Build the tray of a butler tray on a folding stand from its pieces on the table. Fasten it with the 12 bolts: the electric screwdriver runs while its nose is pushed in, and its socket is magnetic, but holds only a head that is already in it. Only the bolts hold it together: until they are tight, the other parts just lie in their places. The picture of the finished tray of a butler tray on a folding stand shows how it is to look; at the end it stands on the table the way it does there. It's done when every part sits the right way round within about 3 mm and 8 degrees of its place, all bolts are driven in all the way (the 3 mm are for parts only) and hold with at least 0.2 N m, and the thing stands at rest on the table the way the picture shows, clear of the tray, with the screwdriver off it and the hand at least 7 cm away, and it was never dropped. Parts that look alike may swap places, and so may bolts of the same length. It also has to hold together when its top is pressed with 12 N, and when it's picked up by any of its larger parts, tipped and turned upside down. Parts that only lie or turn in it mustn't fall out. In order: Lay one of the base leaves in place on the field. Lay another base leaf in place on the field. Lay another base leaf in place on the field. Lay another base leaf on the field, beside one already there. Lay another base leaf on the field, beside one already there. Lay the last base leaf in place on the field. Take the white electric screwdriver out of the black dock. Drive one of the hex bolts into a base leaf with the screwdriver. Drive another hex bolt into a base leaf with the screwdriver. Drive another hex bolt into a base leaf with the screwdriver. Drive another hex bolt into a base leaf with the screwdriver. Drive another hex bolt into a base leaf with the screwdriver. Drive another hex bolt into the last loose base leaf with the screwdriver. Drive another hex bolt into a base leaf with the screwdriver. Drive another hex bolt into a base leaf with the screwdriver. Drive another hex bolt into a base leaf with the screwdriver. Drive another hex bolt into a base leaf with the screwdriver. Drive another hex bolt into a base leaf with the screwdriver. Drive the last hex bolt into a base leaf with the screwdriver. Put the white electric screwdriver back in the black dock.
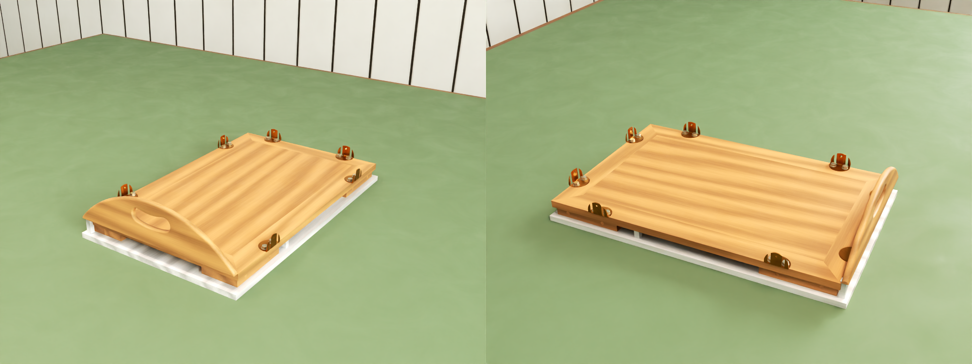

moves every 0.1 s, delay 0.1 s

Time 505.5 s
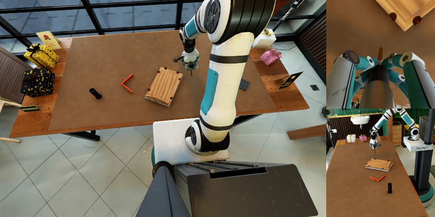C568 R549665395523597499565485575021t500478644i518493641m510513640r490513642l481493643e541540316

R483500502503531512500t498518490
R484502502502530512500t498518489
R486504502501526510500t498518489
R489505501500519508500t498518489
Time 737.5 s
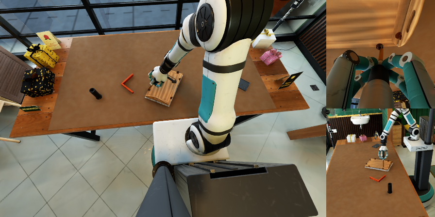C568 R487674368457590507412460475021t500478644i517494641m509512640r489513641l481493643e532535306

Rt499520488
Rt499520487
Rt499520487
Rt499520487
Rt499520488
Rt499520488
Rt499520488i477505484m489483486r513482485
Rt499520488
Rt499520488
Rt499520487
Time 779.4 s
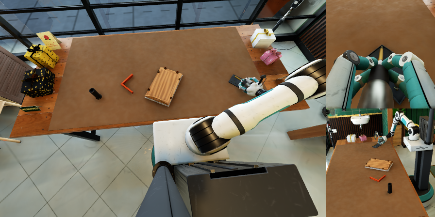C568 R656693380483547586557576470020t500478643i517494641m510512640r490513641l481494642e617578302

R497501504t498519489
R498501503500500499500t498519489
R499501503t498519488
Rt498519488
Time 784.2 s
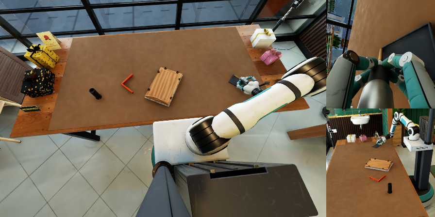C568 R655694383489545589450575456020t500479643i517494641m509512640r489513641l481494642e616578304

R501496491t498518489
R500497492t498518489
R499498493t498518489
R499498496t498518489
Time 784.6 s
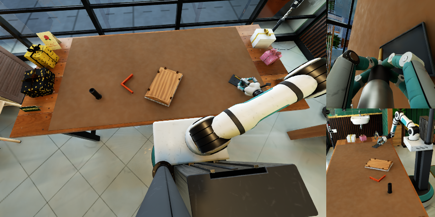C568 R655694380489545589451575456020t500479643i517494641m509512640r489513641l481494642e616577302

Rt498518489
Rt498518489
Rt498518489
Rt498518489
Rt498518489
Rt498518489
Rt498518489
Rt498518489
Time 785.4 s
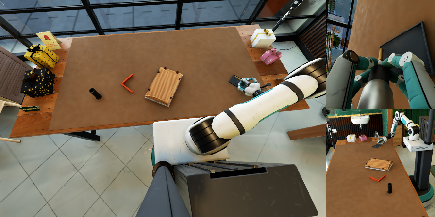C568 R655693380489545589451575456020t500479643i517494641m509512640r489513641l481494642e616577302

Rt498518489
Rt498518489i478505485
Rt498518489
Rt498518489
Rt498518489
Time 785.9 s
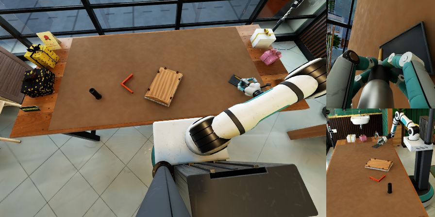C568 R655694380489545589451575456020t500479643i517494641m509512640r489513641l481494642e616577302

Rt498518489
Rt498518489
Rt498518489
Rt498518489
Rt498518489
Rt498518489
Rt498518489
Rt498518489
Rt498518489
Rt498518489
Rt498518489
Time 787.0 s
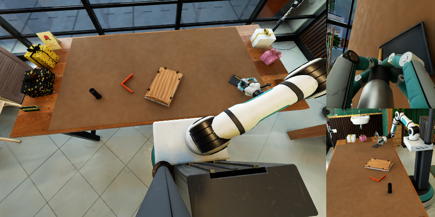C568 R655694380489545589451575456020t500479643i517494641m509512640r489513641l481494642e616577302

Rt498518489
Rt498518489
Rt498518489
Rt498518489
Rt498518489
Rt498518489
Rt498518489
Rt498518489
Rt498518489
Rt498518489
Rt498518489
Rt498518489
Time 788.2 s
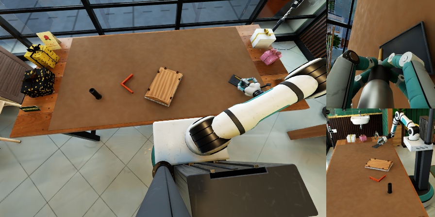C568 R655694380489545589451575456020t500479643i517494641m509512640r489513641l481494642e616577302

Rt498518489
Rt498518489
Rt498518489
Rt498518489
Rt498518489
Rt498518489
Rt498518489
R499494499t498518489
R498484499500500499500t498518489
R493474498500498498500t498518489
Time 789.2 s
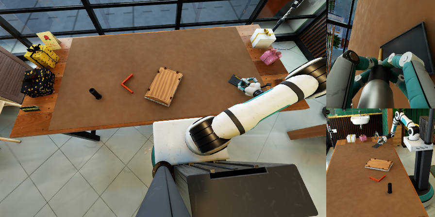C568 R655691380489545589451575456020t500479643i517494641m509512640r489513641l481494642e615575301

R483467496497495497500t498518489
R474466493494491496500t498518489
R466472490492488496500t498518489
R461480488491486496500t498518489
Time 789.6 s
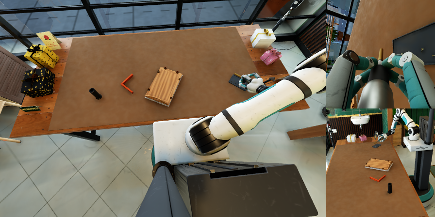C568 R645678377482552583461574445020t500479643i517494641m509512640r489513641l481494642e607560299

R458485488490485496500t498518489
R458489490490485495500t498518489
R458490491490484495500t498518489
R457490492490483494500t498518489
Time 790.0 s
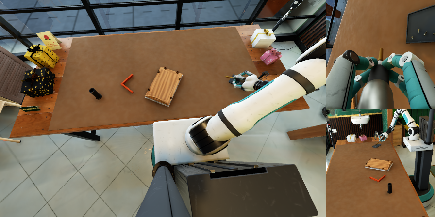C568 R627674373469565569480567428020t500479643i517494641m509512640r489513641l481494642e596550298

R455490493491482493500t498518489r513481484
R453490494491481493500t498518489
R452490493491480492500t498518489
R451490493492479491500t498518489
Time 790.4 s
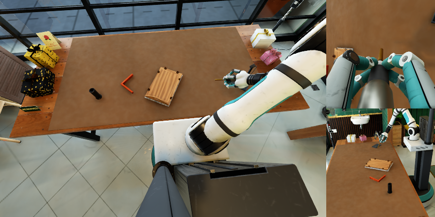C568 R607670370460577550509557418020t500479643i517494641m509512640r490513641l481494642e583541299

R450491495493478490500t498518489
R449492496494477490500t498518489
R448493496494476490500t498518489
R448494495495475489500t498518489
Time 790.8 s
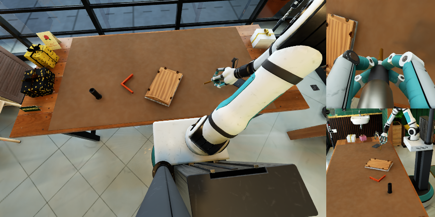C568 R584668367460588527545545422020t500479643i517494641m509512640r490513641l481494642e569535298

R448493495496475489500t498518489
R448494494498474490500t498518489
R448496493499474490500t498518489
R448498492499473490500t498518489
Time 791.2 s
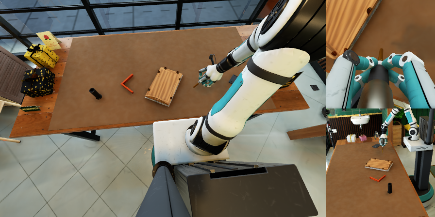C568 R562666364469595509578531445020t500479643i517494641m509512640r490513641l481494642e556531296

R448498492500473490500t498518490
R447497490501473491500t498518490
R446496488502472491500t498518489
R448497486502472491500t498518489i478506485
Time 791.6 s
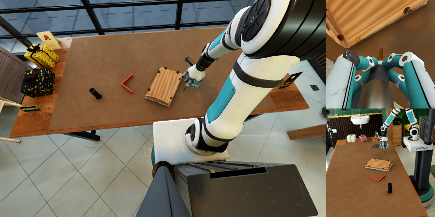C568 R539666360483598500597517483020t500478644i517494641m510512640r490513641l481494643e546529292

R451499486502472492500t498518489
R458502486502475494500t498518489
R468504488501481496500t498518489
R480505492500487498500t498518489
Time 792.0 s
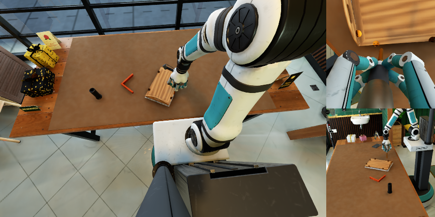C568 R521667355494600498598506520020t500478643i517494641m509512640r490513641l481494643e540528290

R491506497499494499500t498518489l526504482
R498506500498498500500t498518489
Rt498518489
Rt498518489
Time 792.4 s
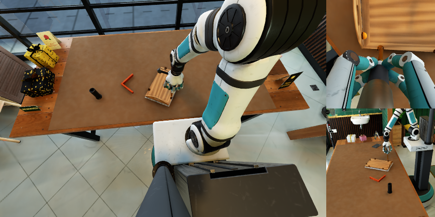C568 R518670354496600496596505526020t500478643i517494641m509512640r490513641l481493643e538529293

Rt498518489
Rt498518489
Rt498518489
Rt498518489
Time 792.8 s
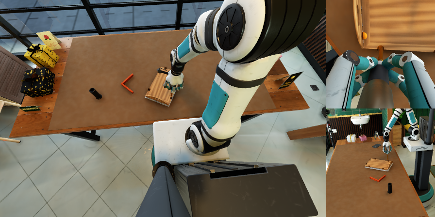C568 R518670354496600496597505526020t500478643i517494641m509512640r490513641l481493643e538529293

Rt498518489r512481485
Rt498518489
Rt498518489
Rt498518489
Rt498518489
Rt498518489
Rt498518489
Rt498518489
Rt498518489
Rt498518489
Rt498518489
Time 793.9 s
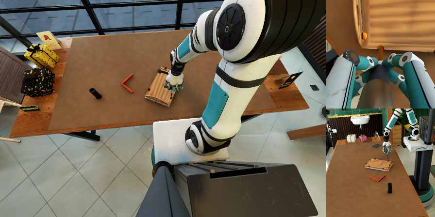C568 R518670354496600496597505525020t500478643i517494641m509512640r489513641l481493643e538529293

Rt498518489m489482485
Rt498518489
Rt498518489
Rt498518489
R501499498t498518489
R500499495t498518489
R499498492t498518489
R499500493t498518489
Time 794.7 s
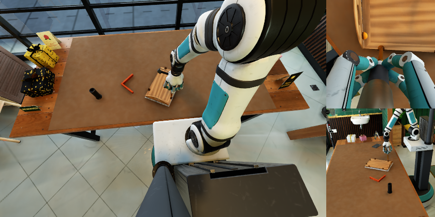C568 R518670353496600496597505525020t500478643i517494641m510512640r490513641l481493643e538529292

R500503496t498518489
R501505498t498518489
R501505499t498518489
R501503499t498518489
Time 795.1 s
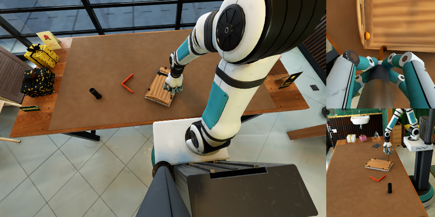C568 R517673352496600496597505525020t500478643i517494641m510512640r490513641l481493643e537530294

R502502498t498518489
R502501499t498518489
R501501499t498518489
Rt498518489
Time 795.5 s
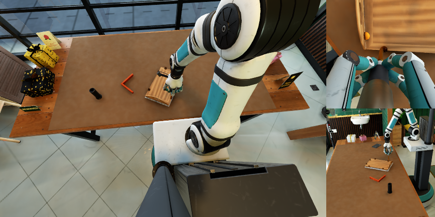C568 R517674352496600496597505525020t500478643i517494641m510512640r490513641l481493643e537530295

R502499499t498518489
R502499499t498518489m488483485
R501500499t498518489
R500500499t498518489
